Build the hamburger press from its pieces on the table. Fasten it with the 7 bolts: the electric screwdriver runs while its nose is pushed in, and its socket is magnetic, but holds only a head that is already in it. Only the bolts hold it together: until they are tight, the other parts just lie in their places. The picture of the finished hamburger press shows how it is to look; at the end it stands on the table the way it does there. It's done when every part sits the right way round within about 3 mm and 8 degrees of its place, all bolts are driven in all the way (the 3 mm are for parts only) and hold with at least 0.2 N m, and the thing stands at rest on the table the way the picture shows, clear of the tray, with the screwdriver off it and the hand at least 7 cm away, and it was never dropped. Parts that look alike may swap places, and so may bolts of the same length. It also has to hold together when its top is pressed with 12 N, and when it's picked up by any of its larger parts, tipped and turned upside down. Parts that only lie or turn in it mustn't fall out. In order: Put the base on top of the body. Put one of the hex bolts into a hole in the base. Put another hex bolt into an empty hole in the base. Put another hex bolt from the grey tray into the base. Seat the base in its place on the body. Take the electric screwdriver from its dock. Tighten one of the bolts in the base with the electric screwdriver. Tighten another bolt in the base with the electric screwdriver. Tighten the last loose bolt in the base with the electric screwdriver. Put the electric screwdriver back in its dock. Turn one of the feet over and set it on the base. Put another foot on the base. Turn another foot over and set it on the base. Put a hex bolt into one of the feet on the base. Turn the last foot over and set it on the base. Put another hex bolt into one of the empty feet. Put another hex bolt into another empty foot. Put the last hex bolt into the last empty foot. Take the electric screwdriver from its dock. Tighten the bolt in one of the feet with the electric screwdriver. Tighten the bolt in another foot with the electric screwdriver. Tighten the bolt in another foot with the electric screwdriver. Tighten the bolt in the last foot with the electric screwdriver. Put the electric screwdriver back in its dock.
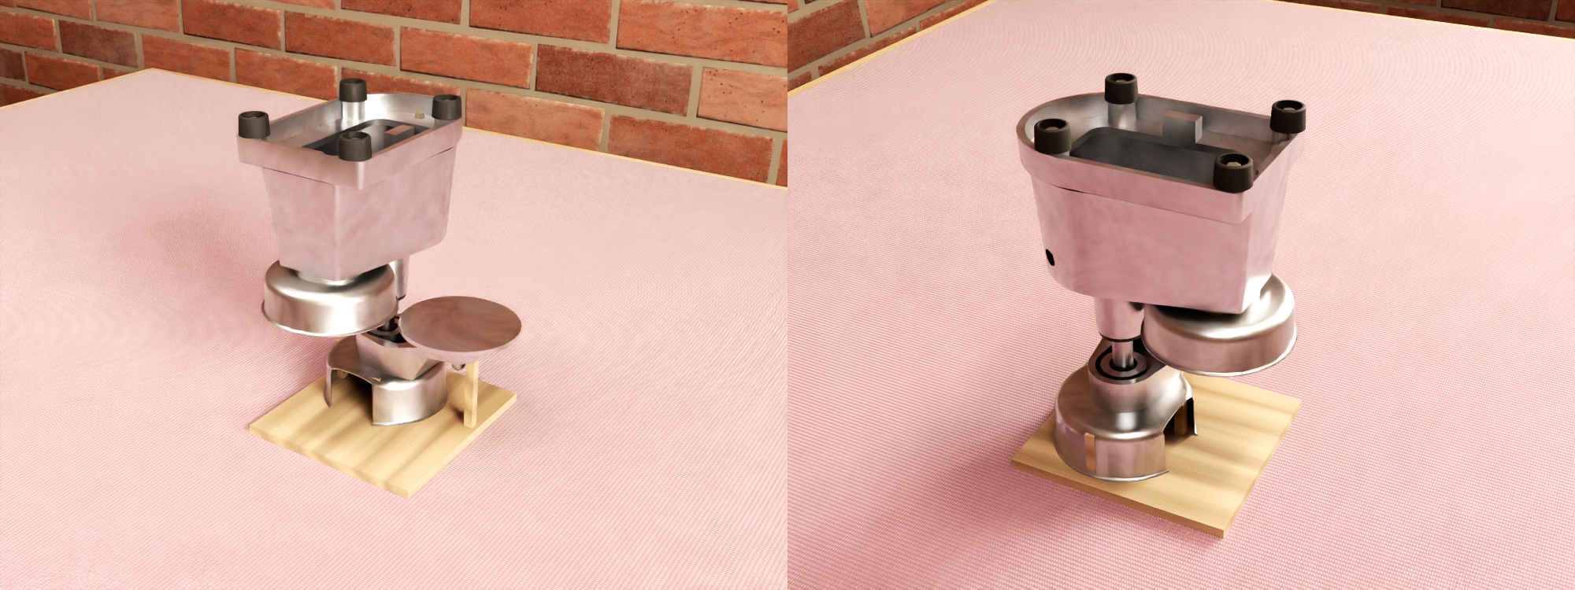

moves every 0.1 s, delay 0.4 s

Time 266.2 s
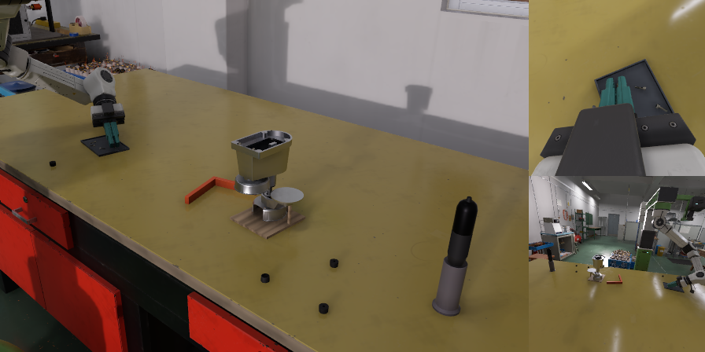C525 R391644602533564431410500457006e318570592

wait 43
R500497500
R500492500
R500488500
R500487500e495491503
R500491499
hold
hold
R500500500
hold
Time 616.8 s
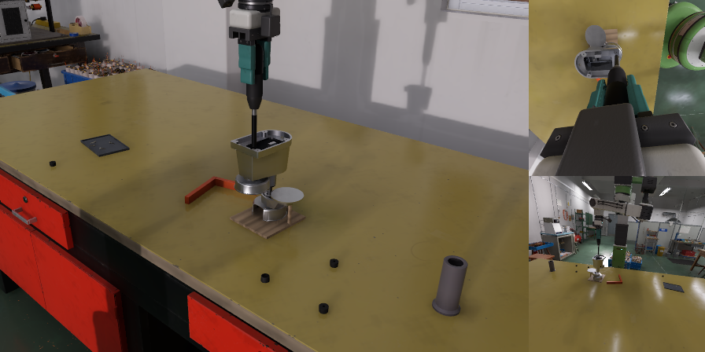C525 R499564489500600501440500420032e452512556

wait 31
R500500500
R500501500
R500502500
hold
hold
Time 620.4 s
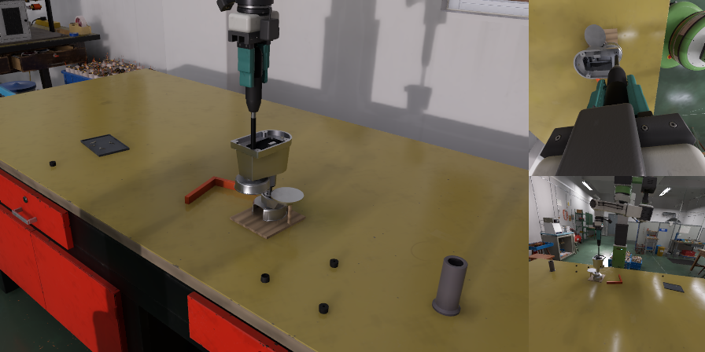C525 R499565490500600501440500420032e451513556

hold
hold
hold
hold
hold
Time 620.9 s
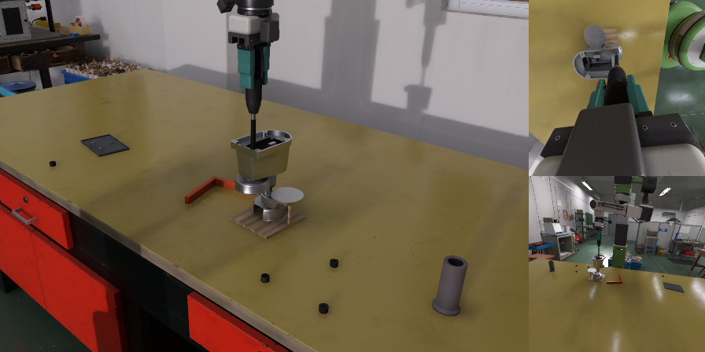C525 R499566490499600500440500420032e451513556

hold
hold
hold
hold
hold
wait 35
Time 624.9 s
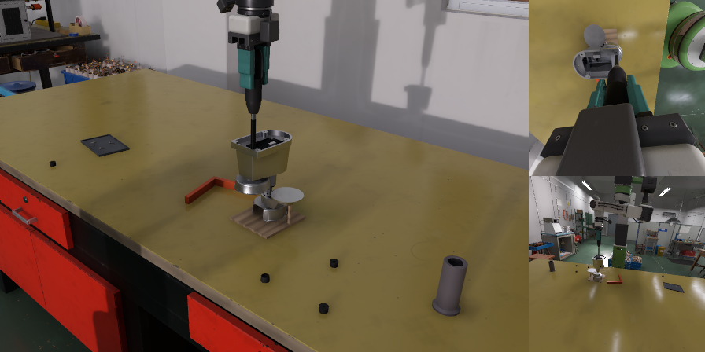C525 R499566490499600500440500420032e451513556

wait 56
R500500500
R500501500
hold
R500502500
R500503500
hold
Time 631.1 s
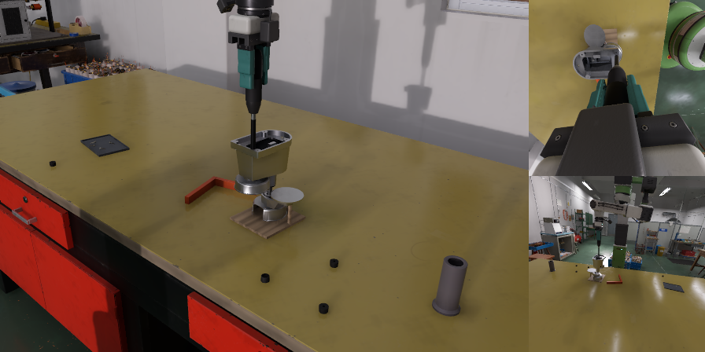C525 R499566490499600500440500420032e451513556

hold
R500502500
hold
hold
R500502500
hold
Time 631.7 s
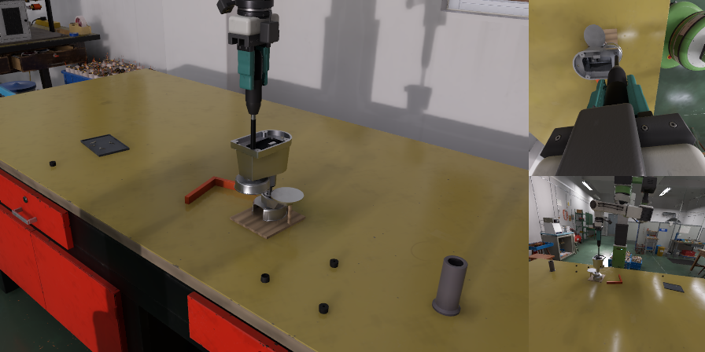C525 R499566490499600500440500420032e451514556

hold
R500503500
hold
hold
hold
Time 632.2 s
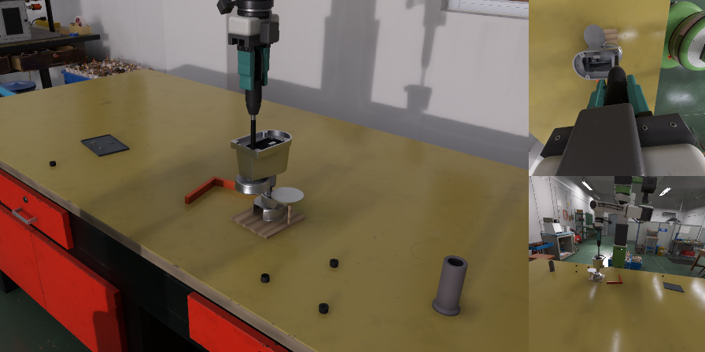C525 R499566490499600501440500420032e451514556

hold
R501503500
hold
R500502499500499499500
R500502499
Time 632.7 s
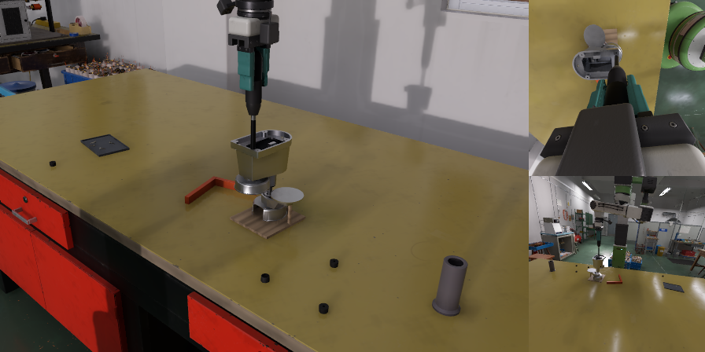C525 R499567490499600500440500420032e451514556

hold
hold
R500503500
hold
hold
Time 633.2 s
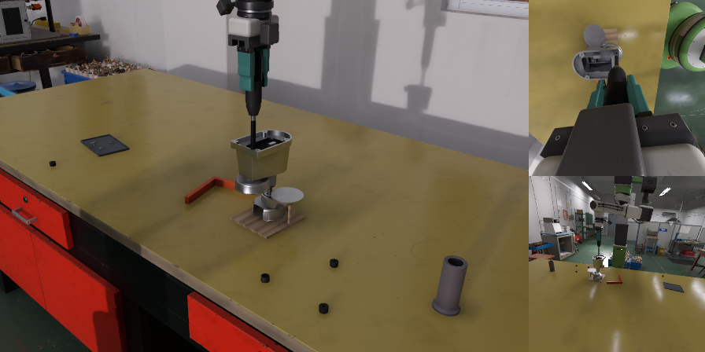C525 R499567490499600501441500419032e451514556

hold
R501503500
hold
hold
hold
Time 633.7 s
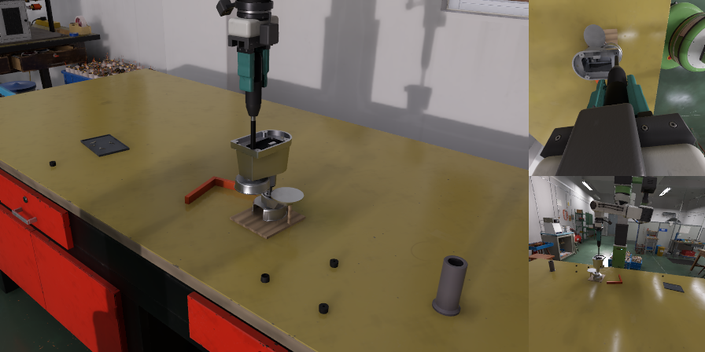C525 R499567490500600500441500419032e451514556

R500503499
hold
hold
hold
hold
